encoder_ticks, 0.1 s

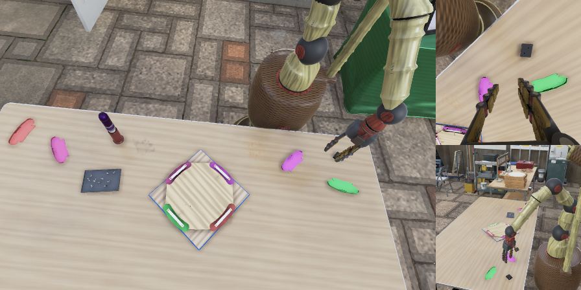R joints -29 -13 49 106 -18 39 76, 407 149 115, 9 -17 -98, 55 83 -9, 48. Torso joints 148. Base. Camera 851 -392 959, -45 4 -89, -7 99 8
1717,1900,2609,3257,1845,2488,2917,48,148,0,0,2048

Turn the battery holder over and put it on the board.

1647,1908,2632,3246,1842,2461,3025,48,148,0,0,2048
